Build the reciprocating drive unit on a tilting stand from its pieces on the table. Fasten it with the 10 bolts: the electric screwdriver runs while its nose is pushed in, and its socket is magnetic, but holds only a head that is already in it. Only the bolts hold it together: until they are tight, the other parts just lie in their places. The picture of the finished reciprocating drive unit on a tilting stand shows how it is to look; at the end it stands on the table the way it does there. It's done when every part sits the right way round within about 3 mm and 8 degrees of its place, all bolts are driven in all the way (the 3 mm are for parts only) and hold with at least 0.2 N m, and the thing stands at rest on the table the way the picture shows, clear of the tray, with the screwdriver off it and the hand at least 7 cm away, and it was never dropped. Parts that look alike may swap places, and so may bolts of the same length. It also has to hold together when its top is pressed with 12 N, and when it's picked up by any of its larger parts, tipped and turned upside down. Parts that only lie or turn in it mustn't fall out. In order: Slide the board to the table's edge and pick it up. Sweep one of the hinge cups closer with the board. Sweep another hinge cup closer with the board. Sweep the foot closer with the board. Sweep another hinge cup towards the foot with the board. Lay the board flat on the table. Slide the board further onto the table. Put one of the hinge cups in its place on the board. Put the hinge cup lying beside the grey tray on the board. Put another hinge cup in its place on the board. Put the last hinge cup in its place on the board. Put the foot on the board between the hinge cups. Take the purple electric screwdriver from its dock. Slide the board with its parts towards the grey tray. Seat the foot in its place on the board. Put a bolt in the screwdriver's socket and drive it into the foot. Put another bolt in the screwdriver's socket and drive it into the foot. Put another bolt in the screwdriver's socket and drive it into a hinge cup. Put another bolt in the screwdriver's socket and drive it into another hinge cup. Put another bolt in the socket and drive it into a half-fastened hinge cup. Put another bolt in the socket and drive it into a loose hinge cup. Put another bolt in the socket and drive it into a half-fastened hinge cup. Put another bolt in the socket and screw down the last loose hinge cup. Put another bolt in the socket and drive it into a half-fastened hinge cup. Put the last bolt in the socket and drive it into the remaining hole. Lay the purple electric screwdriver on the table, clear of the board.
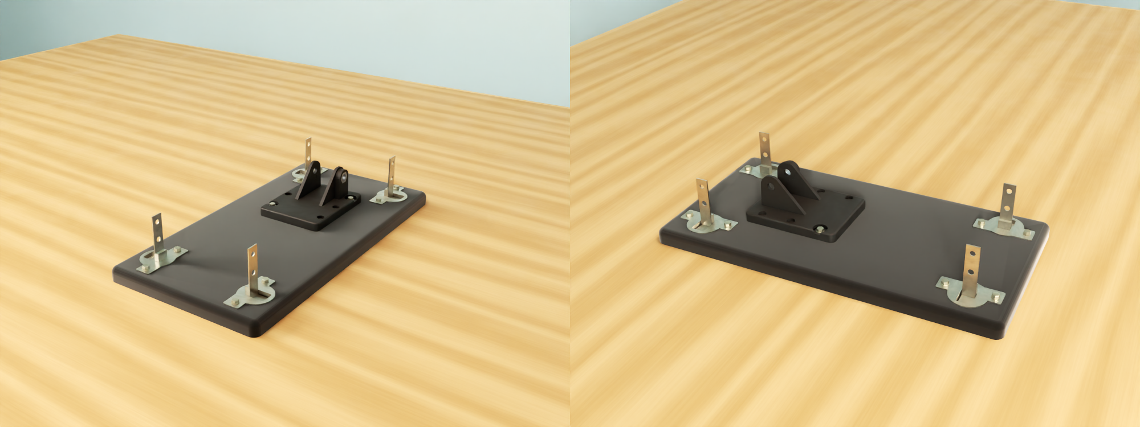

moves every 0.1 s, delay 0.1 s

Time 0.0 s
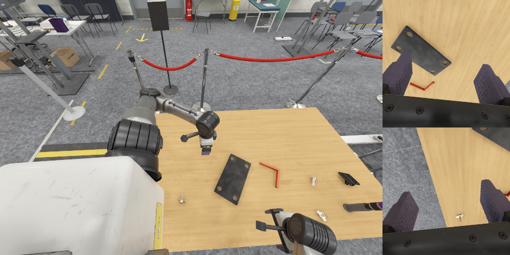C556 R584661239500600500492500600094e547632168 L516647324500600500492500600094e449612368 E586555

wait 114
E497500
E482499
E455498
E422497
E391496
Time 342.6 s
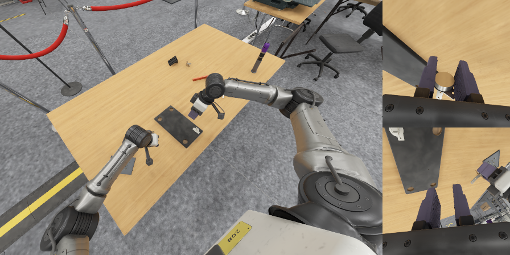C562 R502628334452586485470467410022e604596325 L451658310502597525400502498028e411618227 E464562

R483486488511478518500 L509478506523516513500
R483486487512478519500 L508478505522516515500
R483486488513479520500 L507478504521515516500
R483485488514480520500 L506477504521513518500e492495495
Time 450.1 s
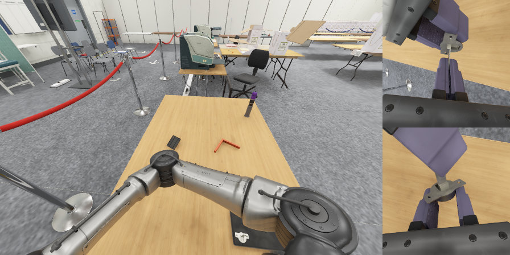C541 R422627236466592480474511596028e478607313 L410621236559560554484574434000e416622144 E440541

hold
hold
hold
hold
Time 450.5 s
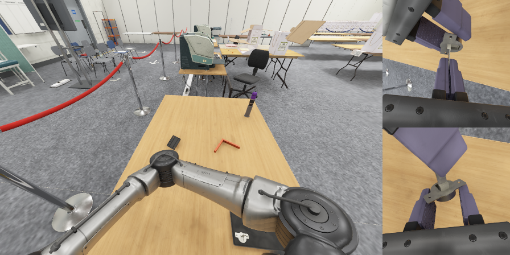C541 R422627236466592481474510596041e478607312 L410621236559560554484574434000e416622144 E440541

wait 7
R500499500
R501497501
R502494501
R503491502
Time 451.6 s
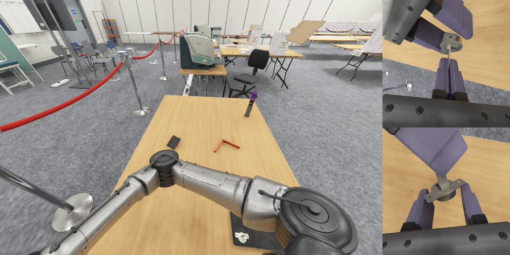C541 R422626236466592481474510596042e478606313 L410621236559560554484574434000e416622144 E440541

R505485503
R507480505 L499499499
R507479505 L498498498
R507481504 L496496496
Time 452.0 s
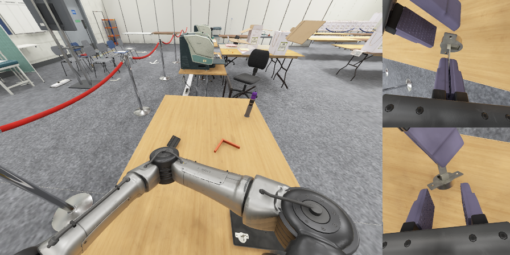C541 R425619238466592481474510596042e478602315 L409621236559560554484574434000e416622144 E440541

R505485503 L495494494
R503490502 L493493493
R502494500 L493493495
R501498500 L495494497
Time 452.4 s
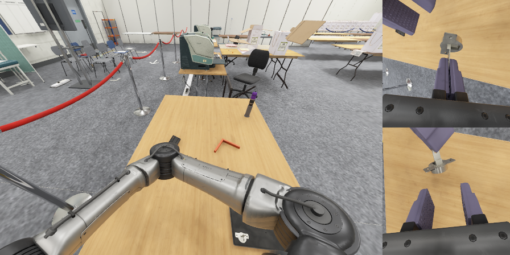C541 R426613239466592481474510596042e478600316 L407619234559560554485574434000e416621143 E440541

L497497498
hold
R500500500
hold
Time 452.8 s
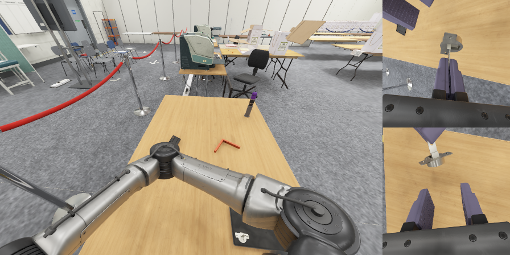C541 R427613239466592481474510596042e478599316 L406618233559560554484574434000e416620143 E440541

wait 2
B500500498
B500500492
B500500482
B500500471
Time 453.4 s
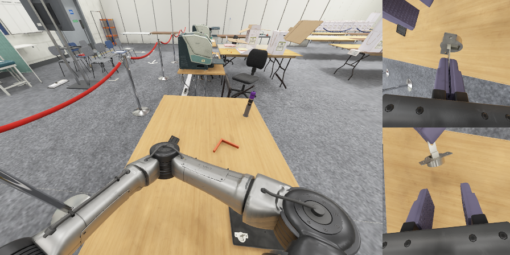C541 R427613240466592481475510596042e480599317 L406618235560560553483574435000e415620145 E440541

B500500461
B500500451
B500500443
B500500436
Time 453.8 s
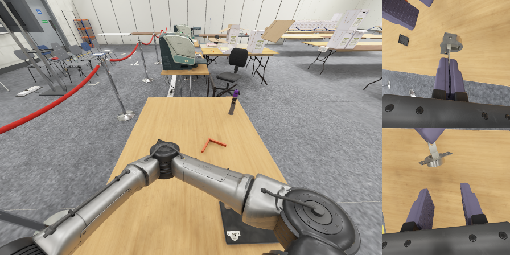C541 R427608239465592482477510597042e478595313 L406613234561560552482574435000e414615141 E440541

B500500430
B500500425
B500500422
B500500421
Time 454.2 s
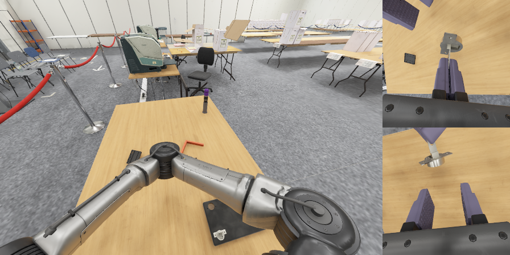C542 R428607237465592481475510596042e478594312 L407612232560560552483574435000e417614138 E440541

B500500421
B500500423
B500500426
B500500431
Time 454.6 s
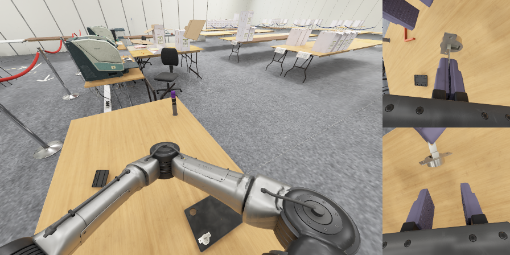C541 R427607243465592482477510597042e478593317 L406611238561560551482574435000e414614144 E440541

B500500436
B500500444
B500500452
B500500461
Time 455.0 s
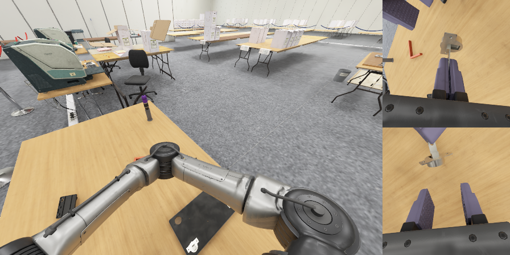C541 R427606241466592481475510596042e477593316 L406611235560560553484574435000e416613143 E440541

B500500471
B500500483
B500500493
hold
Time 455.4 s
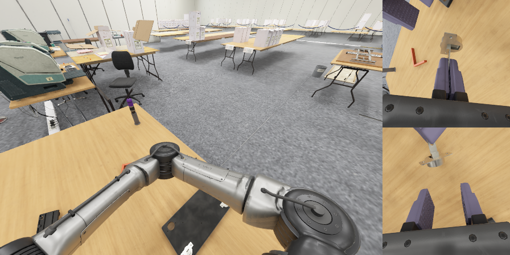C541 R426605240466592480473510596042e477591317 L406610234559560554485574434000e416612143 E440541

hold
hold
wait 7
E497510
E491534
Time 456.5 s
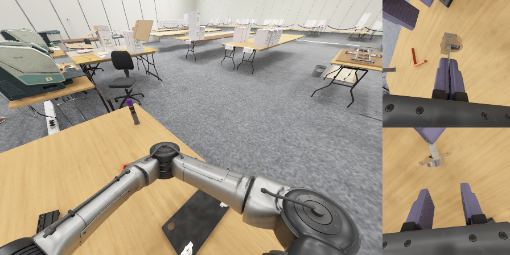C541 R426605240466592480473510596042e477591317 L406610234559560554485574434000e416612144 E440541

E484565
E479588
E478591
E483573
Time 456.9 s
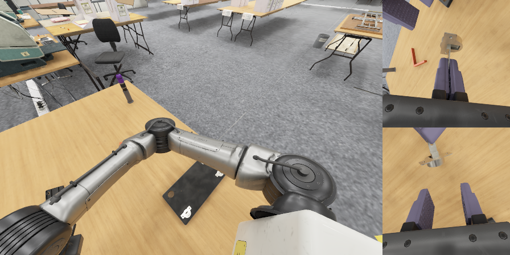C550 R422605239467592479470510595042e471591318 L402609232557560556487574434000e415612143 E436557

hold
hold
hold
hold
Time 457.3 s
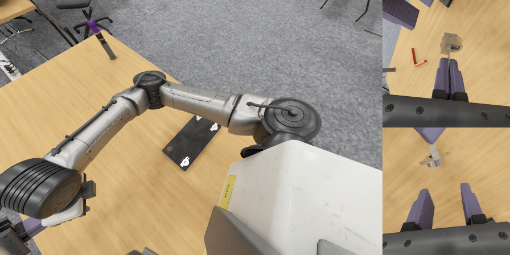C567 R425597236468592477463510592042e468584318 L405602228553560560492574433000e425605139 E433568

hold
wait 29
R501500502500501500518 L502501502501501501500
R503502507500502499500 L506502505502503503500
R506503515500503498500 L512505510503506507500
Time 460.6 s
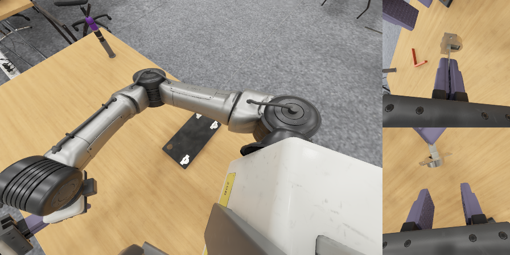C568 R426597237468592477464511593043e468584319 L407602229553560560489575434000e425605140 E433568

R510504524499506497500 L520509517506510511500
R514505532499508496500 L527512524508513515500
R518507540499510495500 L533515528509516518500
R519507543499511494500 L536516529509518519500
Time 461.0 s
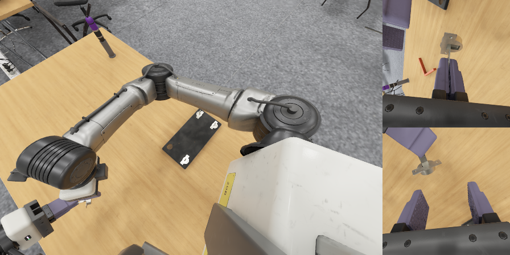C568 R432600251471593479476514596060e476586330 L417608238550566557461575447000e426610145 E433568

R519508545499512494500 L536515530510518519500
R519509544499512494500 L536514531510519519500
R519508544499511494500 L537514531509520518500
R519507544500511494500 L536514531508520518500
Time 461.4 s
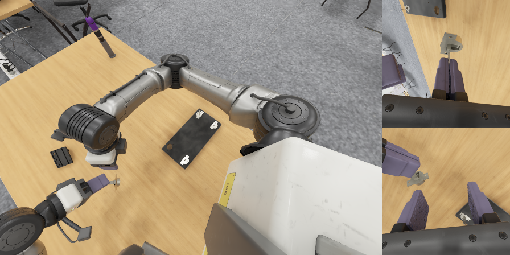C568 R439603267475595482492517598060e485588341 L431613250546571553432567470000e427614152 E433568

R518507543500512495500 L534515529508520518500
R518507542500512495500 L534516528508521518500
R520508543500511495500 L535517528508521517500
R520507544500511495500 L535516529508521517500
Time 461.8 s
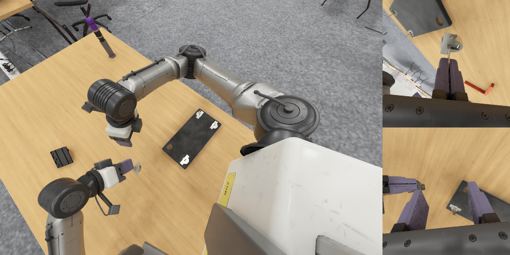C568 R448606288480597486513517598060e505589356 L448621264542577548411545506000e428619168 E433568

R520507546500512495500 L535515531507522517500
R521507545501512495500 L535515531506522516500
R521507544501512495500 L534515529506522516500
R521507543501512496500 L533515527506522515500
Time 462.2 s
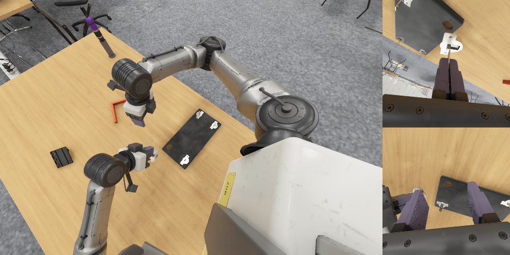C568 R457609308485598489531515594060e523587365 L463628278536583542410519539000e430620184 E433568

R519507543501512496500 L531516526505520513500
R518507544501511496500 L526518522504516511500
R517508544501511496500 L518521515503512508500
R518508543501512496500 L510522509502507504500
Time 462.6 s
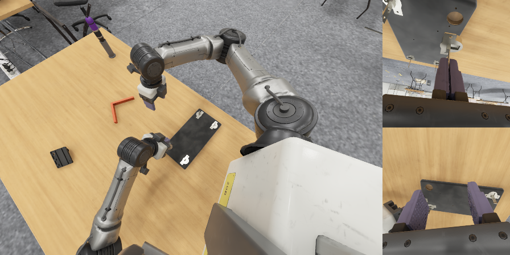C568 R465612327489599493548511587060e540584369 L474636288533586539421502562000e433620196 E433568

R519508542501512496500 L504521503
R519507542502512496500 L500518500
R518506543502512496500 L499513499500500500500
R517506543502512496500 L499507500
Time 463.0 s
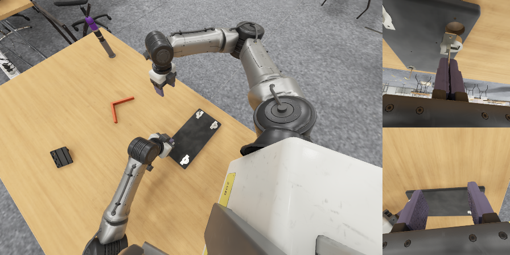C568 R473616346494600496563506577060e554579371 L475644288533586539423501564000e435623195 E433568

R519505544502512497500 L499503500
R519505542502512497500
R518506538502511497500
R514505529502508498500
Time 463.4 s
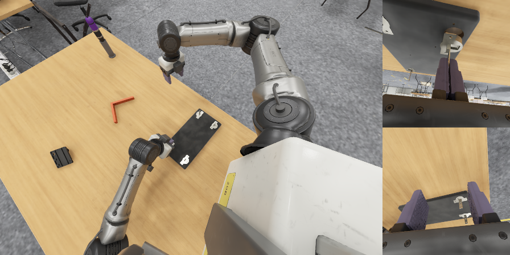C568 R480618362498600499575502566060e562576370 L475645288533586539423501564000e436623195 E433568

R509504520501505499500
R505503511501503499500
hold
hold
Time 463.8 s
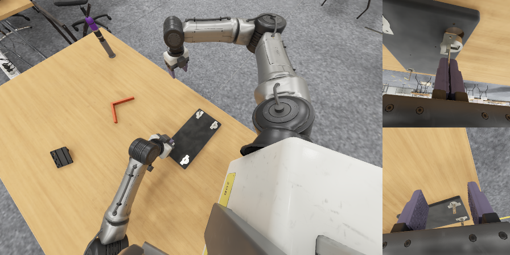C568 R484619370500600501579499561060e566574370 L475645288533586539423501564000e436623195 E433568

R500500500500500500500
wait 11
L500500500501500499500
L499501500504500497500
L498502499508500495500
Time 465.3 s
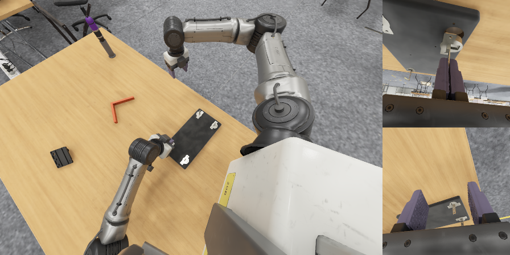C568 R484619370500600501580499561060e566574370 L475645288534585540423501564000e436624194 E433568

L497504499510501493500
L497505499508501493500
L498504499505500496500
L499503500
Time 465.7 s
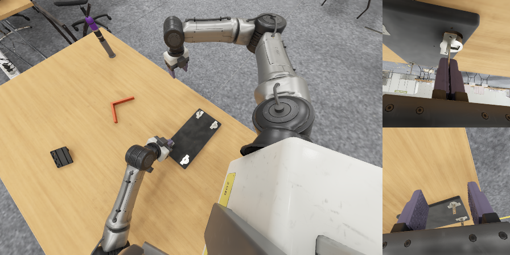C568 R484619370500600500579500561060e566574370 L474646288541577549423500564000e437628188 E433568

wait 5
L501501500
L501502500
L500502499
R500500500 L499502499
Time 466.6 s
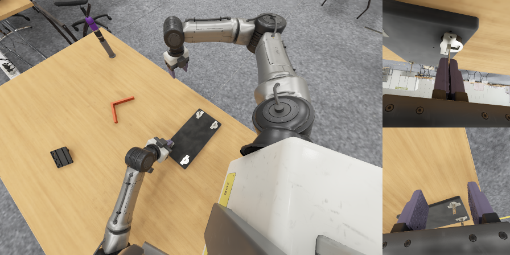C568 R484619370500600501580500561060e566574370 L474647288541576550423499564000e438629187 E433568

L499503498
L498503498
L498502497
L497502497
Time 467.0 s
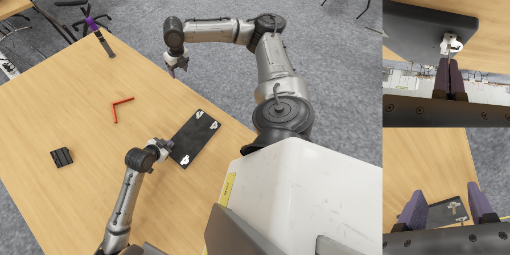C568 R484619370500600501580499561060e566574370 L473647288542575551423499564000e438629186 E433568

L498503498496500502500
L499503500494500504500
L500502501493500506500
L500502501493500506500
